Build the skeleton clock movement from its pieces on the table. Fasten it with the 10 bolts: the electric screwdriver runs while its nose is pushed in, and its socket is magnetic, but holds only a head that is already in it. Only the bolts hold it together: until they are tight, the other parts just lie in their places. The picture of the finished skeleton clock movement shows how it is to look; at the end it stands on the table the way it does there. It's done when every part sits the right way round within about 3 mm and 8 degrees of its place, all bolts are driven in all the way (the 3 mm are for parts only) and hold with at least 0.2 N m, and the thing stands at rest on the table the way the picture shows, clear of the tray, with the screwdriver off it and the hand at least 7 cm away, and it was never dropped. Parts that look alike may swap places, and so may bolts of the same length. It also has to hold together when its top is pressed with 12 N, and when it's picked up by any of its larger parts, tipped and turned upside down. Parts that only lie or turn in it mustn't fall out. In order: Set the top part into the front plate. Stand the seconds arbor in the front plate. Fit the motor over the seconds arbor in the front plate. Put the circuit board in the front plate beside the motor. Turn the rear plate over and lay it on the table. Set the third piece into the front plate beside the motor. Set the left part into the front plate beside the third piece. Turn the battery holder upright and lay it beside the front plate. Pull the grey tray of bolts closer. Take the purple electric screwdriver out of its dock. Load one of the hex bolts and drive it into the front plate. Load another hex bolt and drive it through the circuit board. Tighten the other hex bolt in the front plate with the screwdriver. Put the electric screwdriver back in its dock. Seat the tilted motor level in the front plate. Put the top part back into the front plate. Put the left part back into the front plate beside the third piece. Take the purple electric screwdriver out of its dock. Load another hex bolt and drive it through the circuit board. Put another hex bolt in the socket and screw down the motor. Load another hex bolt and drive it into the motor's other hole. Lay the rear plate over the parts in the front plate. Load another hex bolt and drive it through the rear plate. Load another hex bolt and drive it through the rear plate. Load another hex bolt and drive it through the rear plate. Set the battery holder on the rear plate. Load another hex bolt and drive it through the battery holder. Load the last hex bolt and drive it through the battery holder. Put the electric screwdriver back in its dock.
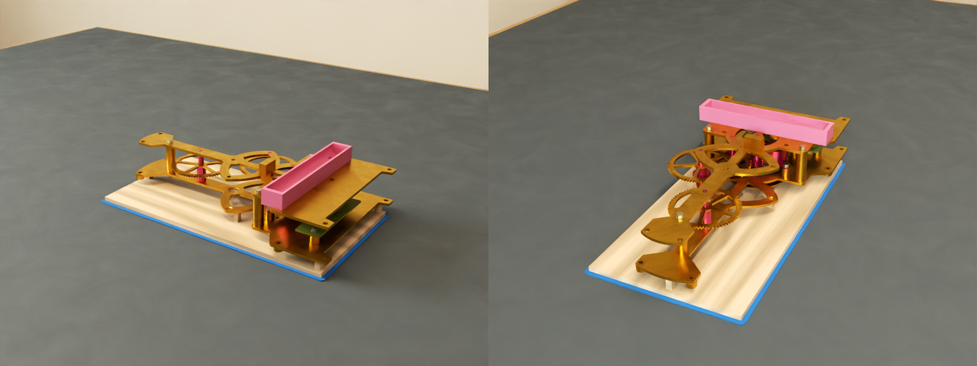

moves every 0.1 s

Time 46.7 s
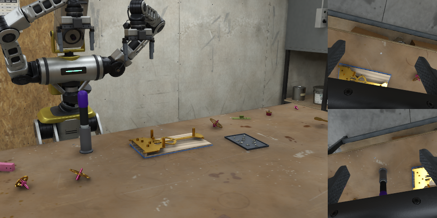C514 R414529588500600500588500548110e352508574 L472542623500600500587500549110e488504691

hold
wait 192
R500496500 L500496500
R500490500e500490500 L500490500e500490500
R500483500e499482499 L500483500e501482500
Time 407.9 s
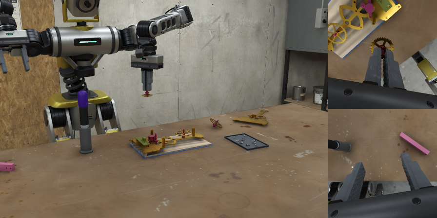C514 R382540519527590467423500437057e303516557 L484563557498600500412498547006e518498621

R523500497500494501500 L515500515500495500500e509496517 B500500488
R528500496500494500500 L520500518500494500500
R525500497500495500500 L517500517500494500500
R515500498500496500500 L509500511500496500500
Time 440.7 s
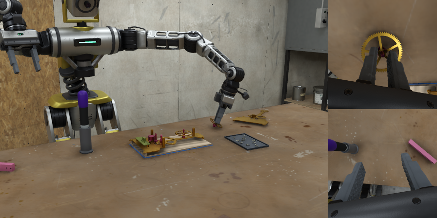C514 R392540518529591470428500430057e308508553 L556607600469595503500503400017e533525651

L500500500500500500483
hold
hold
hold
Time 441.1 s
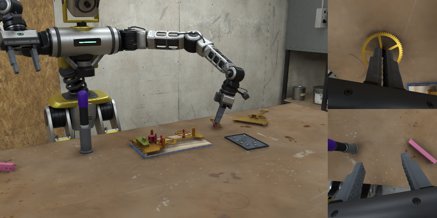C514 R392540518529591470428500430057e308508553 L556607600469595503500503400005e533525651

hold
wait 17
L500497500
L499484499
L496471495499502499500
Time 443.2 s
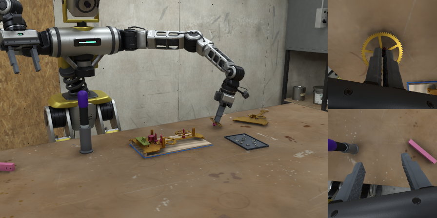C514 R392540518529591470428500430057e308508553 L556604600469595503500503400005e534523652

L488466485497507498500e500481504
L480468475496511496500
L475474467496514495500
L472479464495515494500
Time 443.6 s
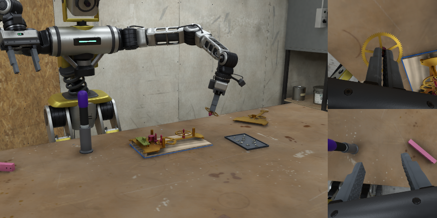C514 R392540518529591470428500430057e308508553 L548591590475597502485498401005e533516652

L471481462494516494500
L472482462494516494500
L471484462495516494500
L471488462495516494500e492488473
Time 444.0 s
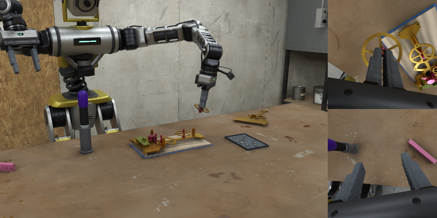C514 R392540518529591470428500430057e308508553 L537584576483599499465493407005e532512643

L470493461495516493500
L470499461496517493500
L471504461497517493500
L472508461497516493500
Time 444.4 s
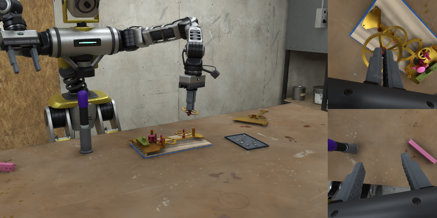C514 R392539518529591470428500430057e309508553 L523582557494600496439493421005e527509629

L472509462497516493500
L472509465497515493500
L475508469497513494500
L481509475498510495500
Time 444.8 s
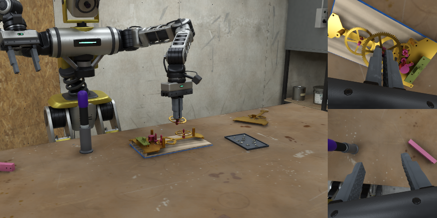C514 R392540518529591470428500430057e309508553 L511586541503600493422498437005e519511614

L489511485499506497500
L495512494499503499500
L499508499
hold
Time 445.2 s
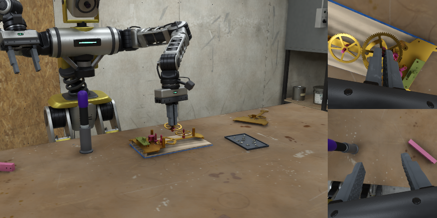C514 R392540518529591470429500430057e309508553 L508591537505599491419499442005e516514610

hold
hold
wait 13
L500503499
L500511499
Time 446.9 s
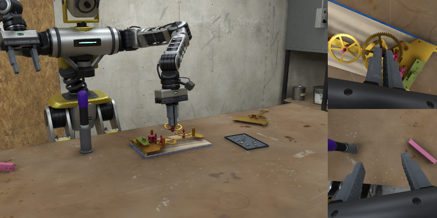C514 R392540518529591470428500430057e309508553 L508591537505599491419499442005e516514610

L500518500
L500518500
L499515499
L500511499
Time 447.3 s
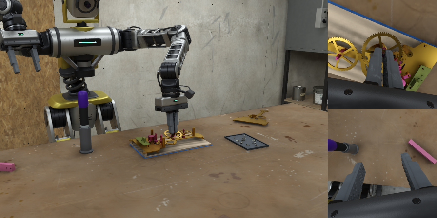C514 R392540518529591470428500430057e309508553 L508598537505599491419499442005e516518609

L501507500
hold
L500500500
hold
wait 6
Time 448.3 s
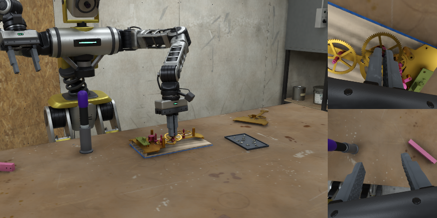C514 R392540518529591470428500430057e309508553 L508600537505599491419499442005e515519608

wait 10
L500501500
L500503500
L500504500
L501503499
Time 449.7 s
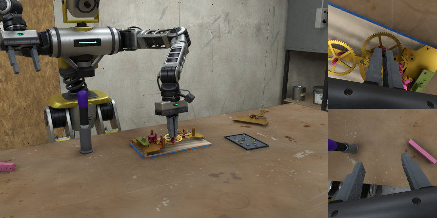C514 R392540518529591470428500430057e309508553 L508601537505599491419499442005e515520608

L501502499498500498500
L501501499497500497500
L500500499496500497500e501493502
L500499500496500497500
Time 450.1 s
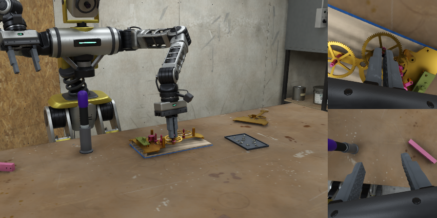C514 R392540518529591470428500430057e309508553 L508602537509599487419500442005e516518609

L499499500496500498500
L499499500497500498500
L500500500497500498500
L500500500
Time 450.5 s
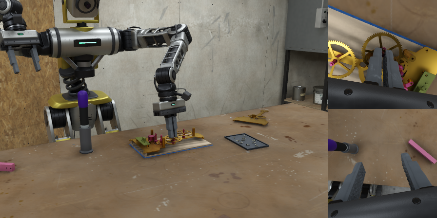C514 R392540518530591470428500430057e309508553 L508602537512598482419499442005e516517610

L500501501498500499500
L499502501498500499500
L499502501498500499500
hold
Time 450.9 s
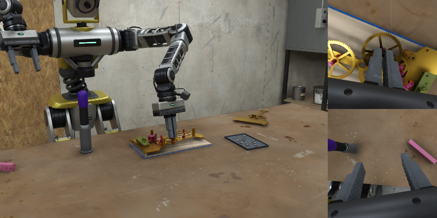C514 R392540518529591470429500430057e309508553 L508602537514597479419499442005e517516611

L500501500499500499500
hold
L500501500500500500500
hold
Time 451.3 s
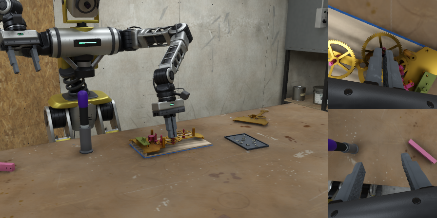C514 R392540518529591470428500430057e309508553 L508602537514597479419499442005e517516611

hold
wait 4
L500500500500500500515
L500500500500500500506
hold
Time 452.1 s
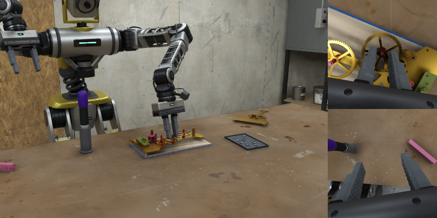C514 R392540518529591470428500430057e309508553 L508602537514597479419499442011e517516611

hold
hold
L500498500
L500496500
L500493500
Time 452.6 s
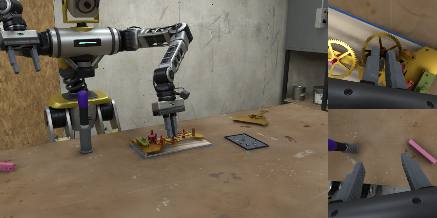C514 R392540518529591470428500430057e309508553 L508601537514597479419499442011e517515611

L500491500
L500487500
L499481500
L499479500
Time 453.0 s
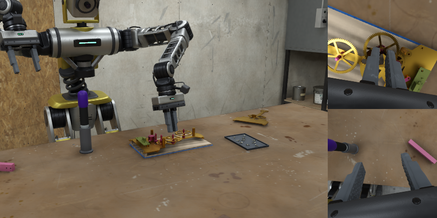C514 R392540518529591470428500430057e309508553 L508595537514597479419499442011e518512612

L500480500
L501484500
L500487500500500500540
L499492500500500500540
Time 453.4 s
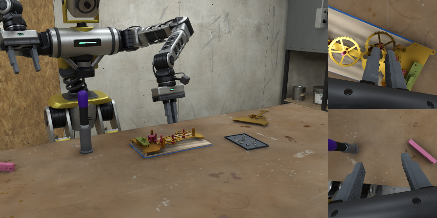C514 R392540518529591470428500430057e309508553 L508588537514597479419499442019e518509614

L500497500500500500540
L500500500
hold
hold
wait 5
